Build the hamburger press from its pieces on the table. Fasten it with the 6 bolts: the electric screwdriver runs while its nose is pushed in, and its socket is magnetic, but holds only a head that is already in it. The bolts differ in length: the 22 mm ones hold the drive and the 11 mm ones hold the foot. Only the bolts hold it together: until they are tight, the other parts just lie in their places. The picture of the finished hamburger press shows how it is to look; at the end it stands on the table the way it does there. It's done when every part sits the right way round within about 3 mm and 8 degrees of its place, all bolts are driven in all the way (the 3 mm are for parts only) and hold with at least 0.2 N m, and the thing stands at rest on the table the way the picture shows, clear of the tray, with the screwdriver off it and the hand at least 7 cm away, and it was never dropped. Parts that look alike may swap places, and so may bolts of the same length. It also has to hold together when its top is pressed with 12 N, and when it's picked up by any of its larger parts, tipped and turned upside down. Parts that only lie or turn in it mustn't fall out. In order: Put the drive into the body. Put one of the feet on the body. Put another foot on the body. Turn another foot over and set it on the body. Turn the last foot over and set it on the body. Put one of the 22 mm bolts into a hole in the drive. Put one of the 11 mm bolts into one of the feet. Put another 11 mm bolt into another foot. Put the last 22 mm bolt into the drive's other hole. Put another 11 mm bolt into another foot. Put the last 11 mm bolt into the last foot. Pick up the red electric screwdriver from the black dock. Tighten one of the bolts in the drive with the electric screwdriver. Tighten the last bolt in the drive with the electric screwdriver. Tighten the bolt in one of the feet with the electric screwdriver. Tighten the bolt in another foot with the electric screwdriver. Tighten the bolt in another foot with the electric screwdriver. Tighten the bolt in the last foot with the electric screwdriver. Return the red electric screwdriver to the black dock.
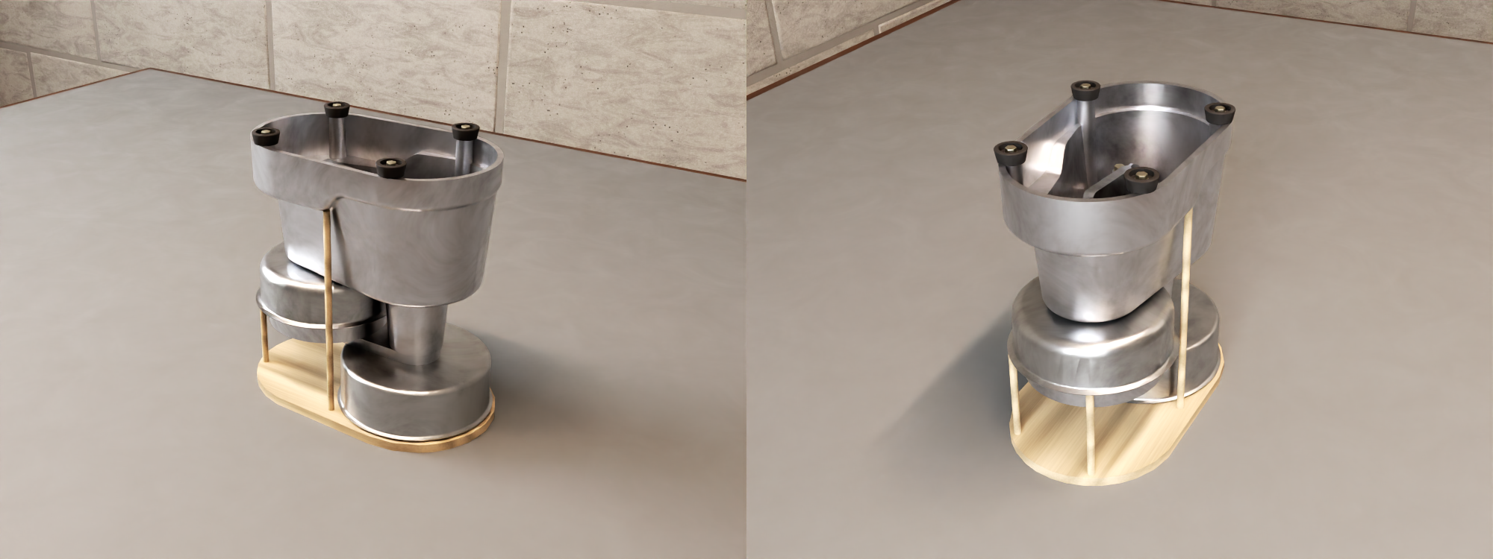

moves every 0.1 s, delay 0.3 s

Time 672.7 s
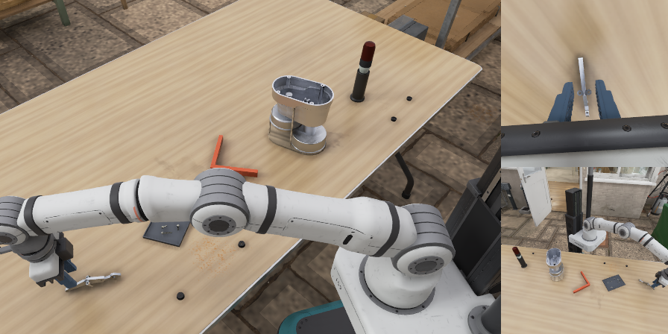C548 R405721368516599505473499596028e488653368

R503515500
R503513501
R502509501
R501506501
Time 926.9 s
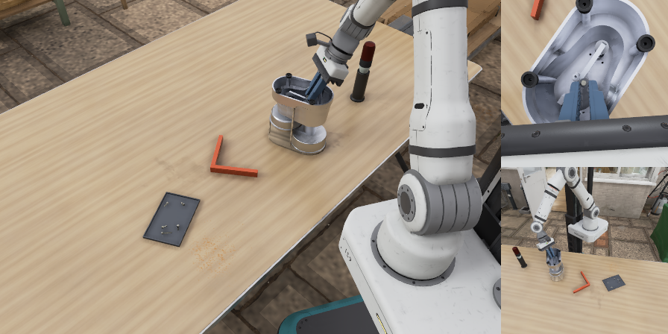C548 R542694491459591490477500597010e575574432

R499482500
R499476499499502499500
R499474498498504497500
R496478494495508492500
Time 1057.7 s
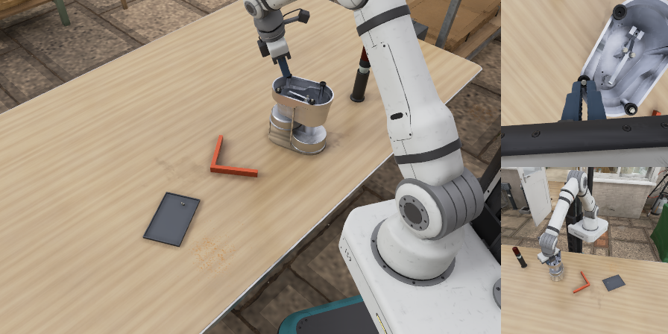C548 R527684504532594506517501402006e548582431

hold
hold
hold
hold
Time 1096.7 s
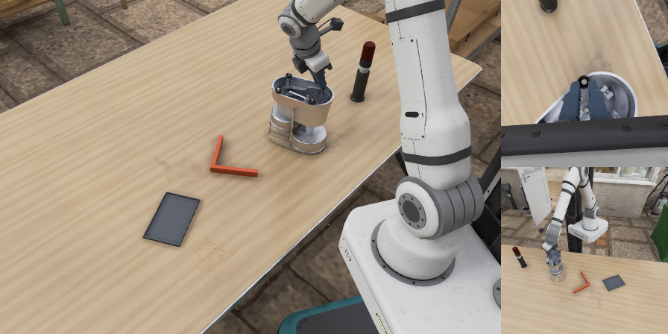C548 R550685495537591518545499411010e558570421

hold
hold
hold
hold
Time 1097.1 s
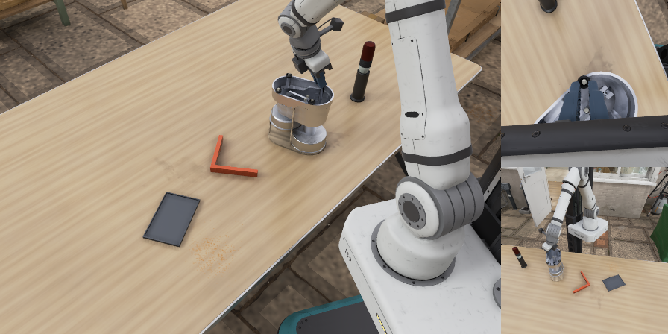C548 R550685495537591518545499411010e558570421

hold
hold
hold
hold
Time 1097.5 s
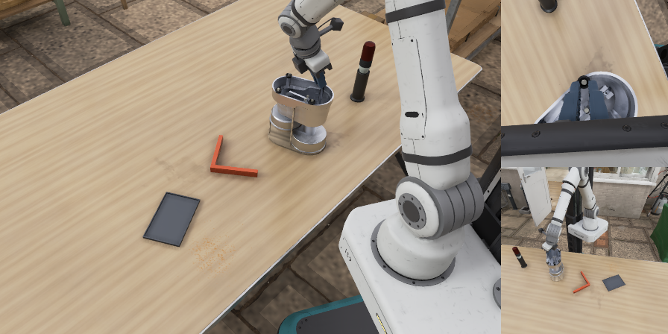C548 R550685495537591518545499411010e558570421

hold
hold
hold
hold
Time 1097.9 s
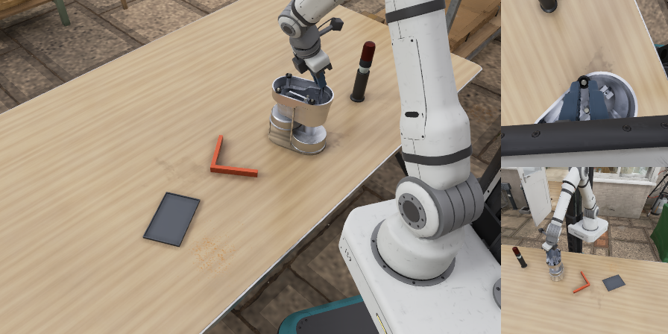C548 R550685495537591518545499411010e558570421

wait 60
R500498500
R500495500
R501488501500499500500
R503481501499497501540
R508475507497492503540
R514473514495486504540
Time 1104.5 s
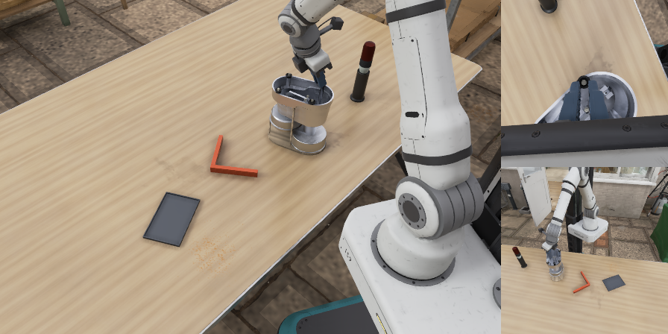C548 R550684495537591518545499411010e559570421

R522476523494483505540
R527481530493483506532
R531486535493484505500
R532491536494485505500
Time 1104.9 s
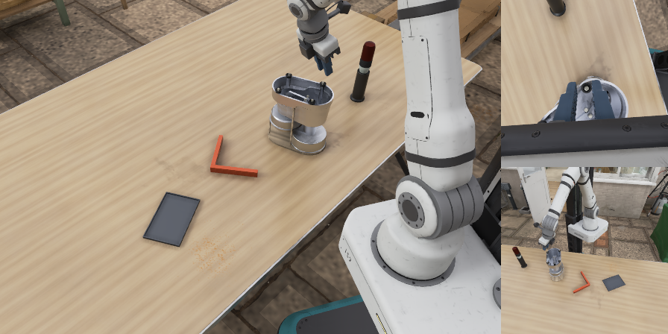C548 R553674498532593518555497417024e564566417

R532494537495486505500
R532496537495486504500
R532499538495486504500
R531502537495485505500
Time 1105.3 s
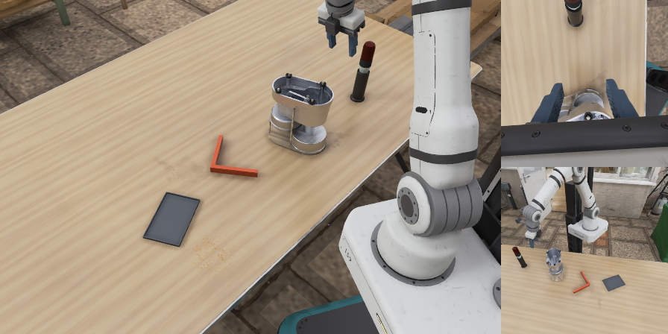C548 R565668511520597515573495432055e571568422

R531507535495484505500
R530511532494483505500
R524516525494484505500
R518519518495485505500
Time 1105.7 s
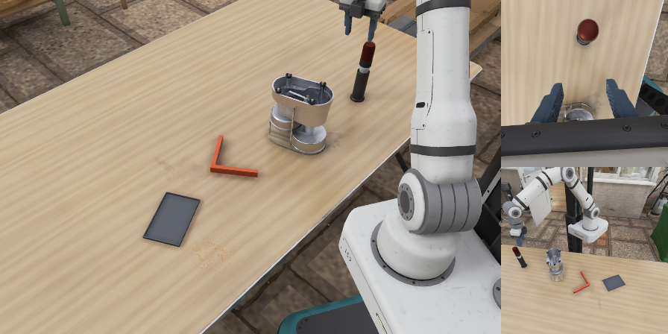C548 R579667527511599510586496450056e578576435

R510517510497490503500
R503512504499495501500
R500506500
hold
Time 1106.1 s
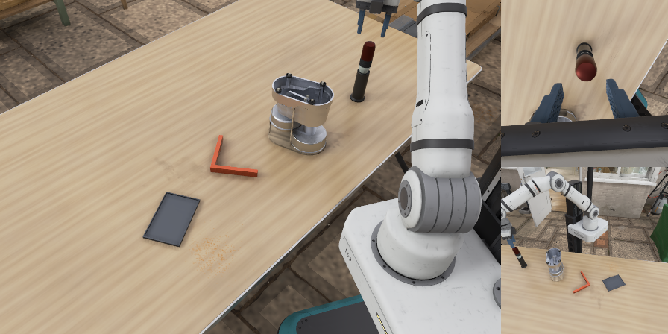C548 R590673538502600502596499471056e585589448

hold
hold
hold
hold
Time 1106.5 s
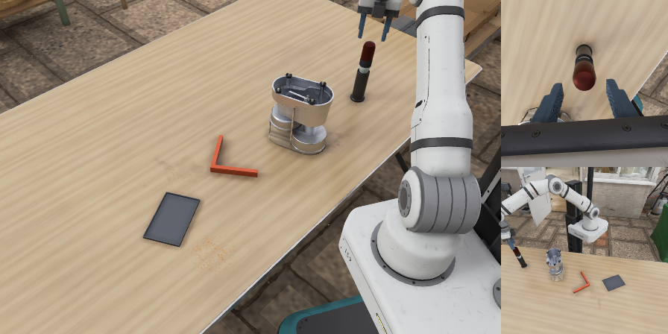C548 R591677539501600501597499476056e586592450

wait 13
R499502500
R499505500
R499511499499500501500
R499518499
R500525499
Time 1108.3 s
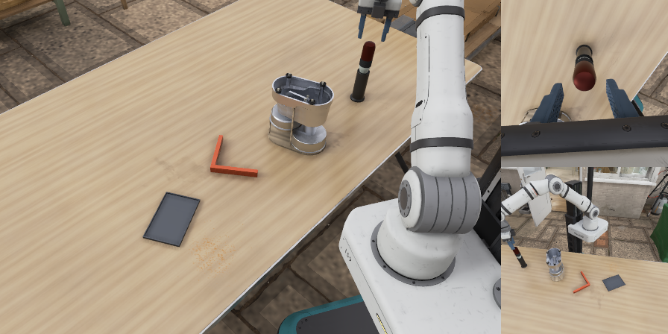C548 R590677539501600502597499476056e586592450

R500530500
R500531500
R500529500
R500524500
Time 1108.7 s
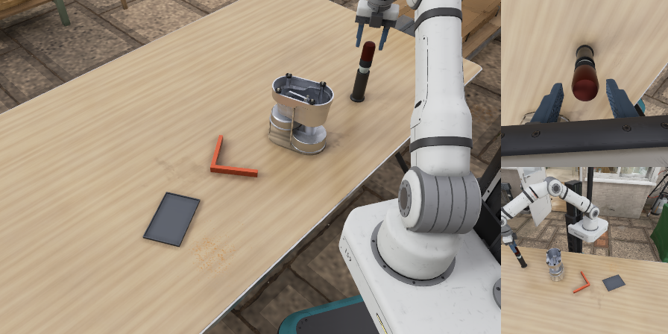C548 R590684539500600501597500476056e586594452

R500517500
R500511501
R500506501
R499503500
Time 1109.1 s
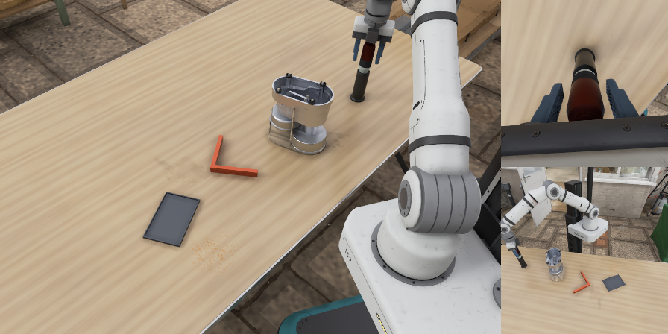C548 R590697539500600501597500476056e586599455

hold
hold
R500499500500500500460
R500499500500500500460
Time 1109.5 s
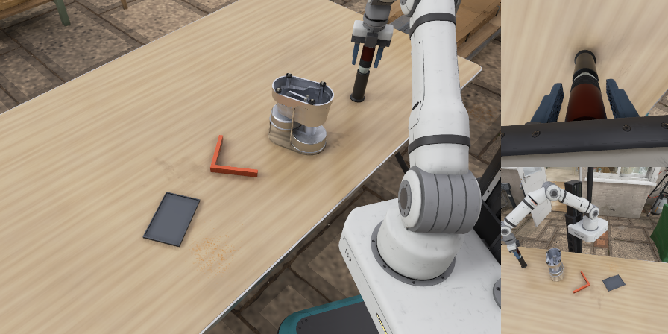C548 R590700539500600501597500476056e586600456

R500499500500500500460
R500500500500500500460
R500500500500500500460
R499500501500500500463
hold
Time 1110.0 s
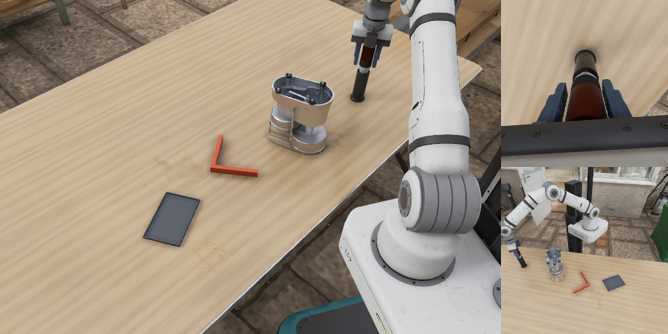C548 R590700539500600501597500476041e586600456

hold
hold
hold
hold
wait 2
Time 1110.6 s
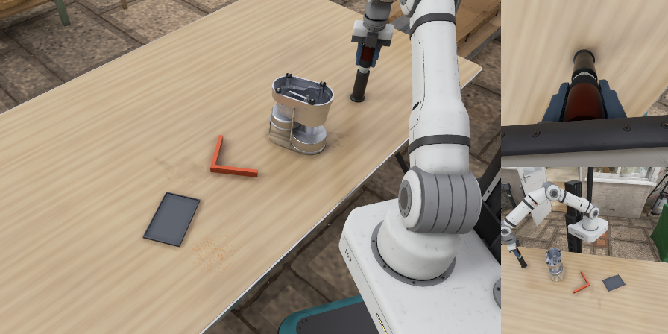C548 R590700539501600500597499476037e586600456

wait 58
R499498501
R498495500
R498487500
R499476500
R500465501
R500459501
R499455500
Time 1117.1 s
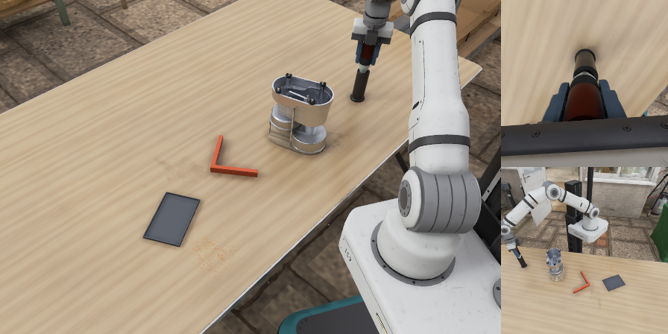C548 R590697539500600500597500476037e586599455

R499453500
R497452497
R492453492
R483457484
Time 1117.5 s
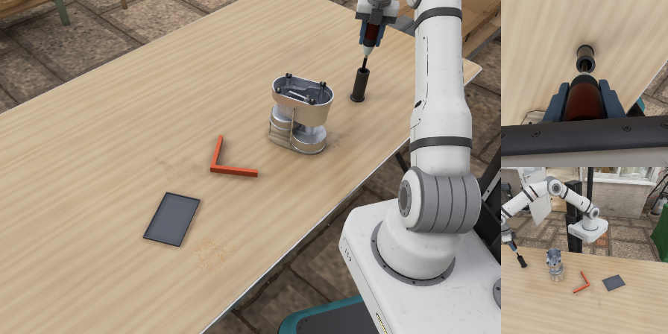C548 R590682540500600501597500476037e586594451

R474464476
R467473470
R465479466
R464485464
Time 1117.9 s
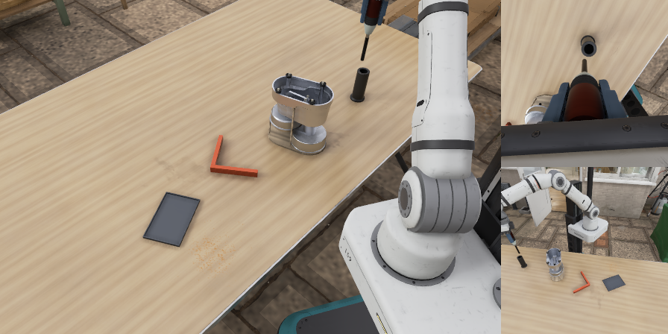C548 R585661535500600501597500475037e584586445

R464489462
R462492462
R461493464
R460496465
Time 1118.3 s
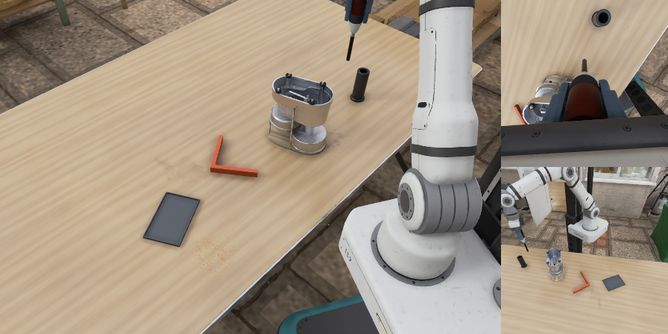C548 R572653522500600501597500475037e578574432

R460500465
R464506467
R470514470499500500500
R480516479
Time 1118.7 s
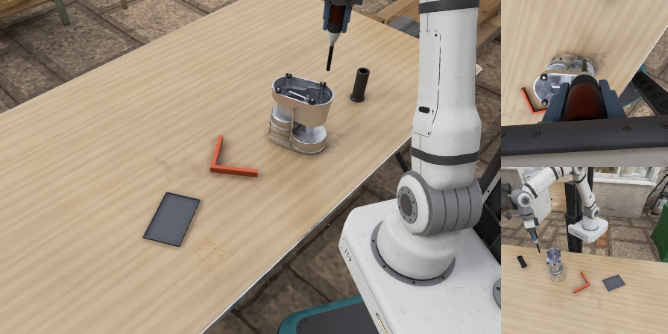C548 R553651505500600501597500476037e573566419

R489513488
R496507496
hold
hold
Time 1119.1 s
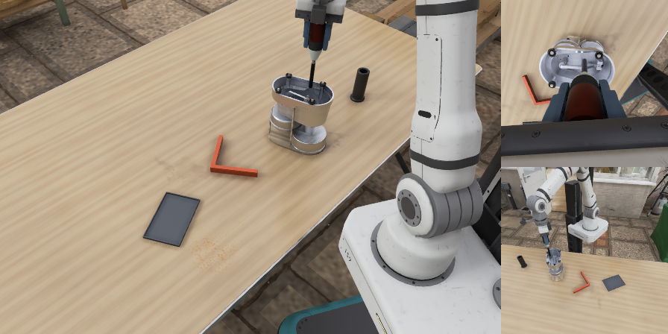C548 R542657494501600500597500476037e569563413

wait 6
R500499499
hold
hold
hold
hold
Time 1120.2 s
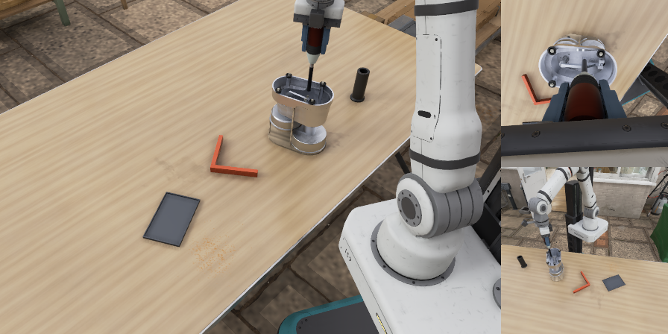C548 R541659493500600500597500476037e569563413

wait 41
R500499499
R500500497
R499501495
R499502494
R499502494
R499501496
R499500498
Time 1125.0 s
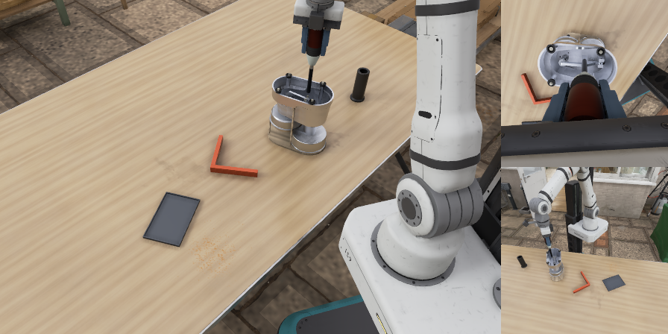C548 R541659492500600500597500476037e569563412

R500500499
hold
hold
hold
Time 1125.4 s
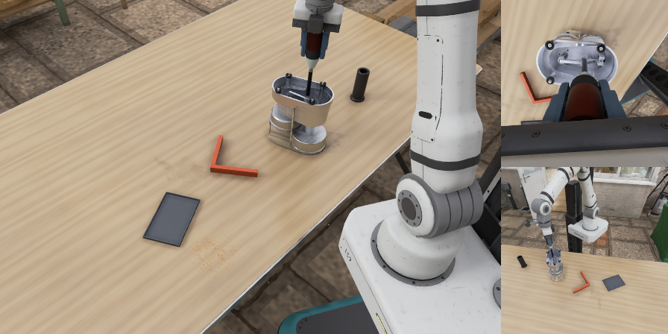C548 R541660491500600500597500476037e569563411

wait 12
R500499500
R500500500
R500501500
R500501500
hold
hold
hold
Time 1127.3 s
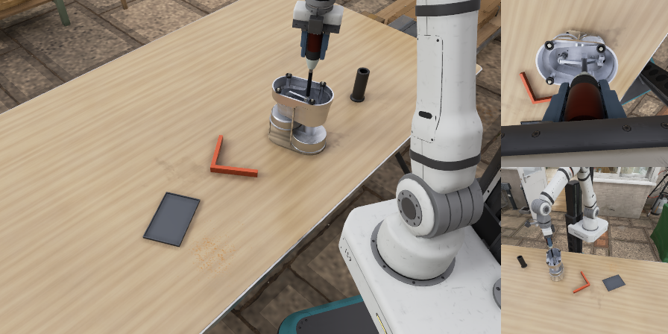C548 R541661491500600500597500476037e569563411

hold
hold
hold
hold
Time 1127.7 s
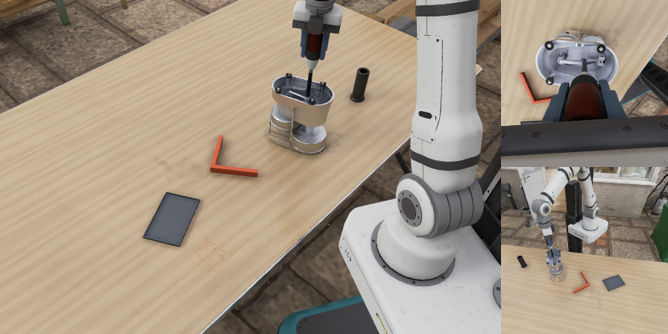C548 R541661491500600500597500476037e569563411

hold
hold
hold
hold
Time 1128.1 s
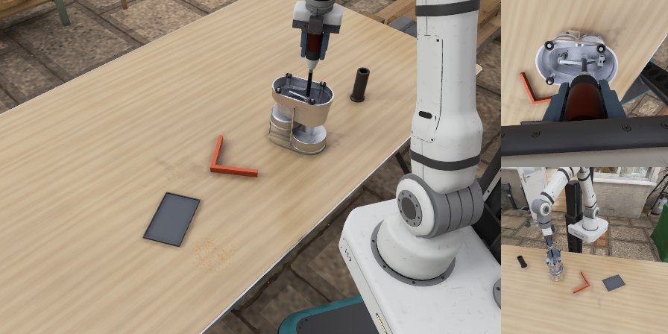C548 R541661491500600500597500476037e569563411

hold
hold
hold
R500500500
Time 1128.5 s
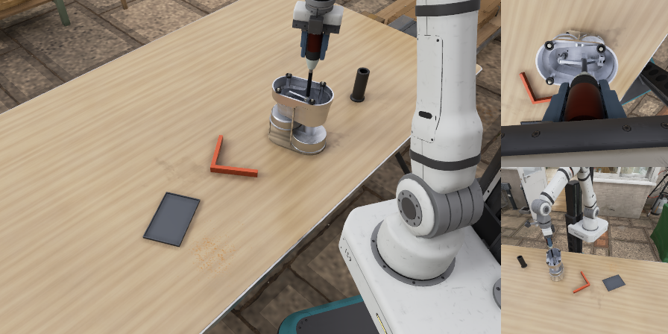C548 R541661491500600500597500476037e569563411

hold
hold
hold
hold
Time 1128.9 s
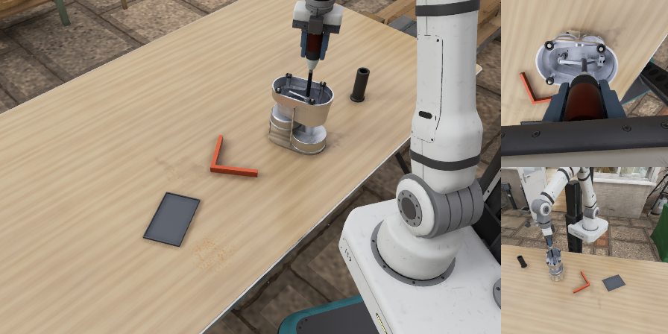C548 R541661491500600500597500476037e569563411

hold
R500499500500499500500
R500498500500496500500
R500497500500493500500
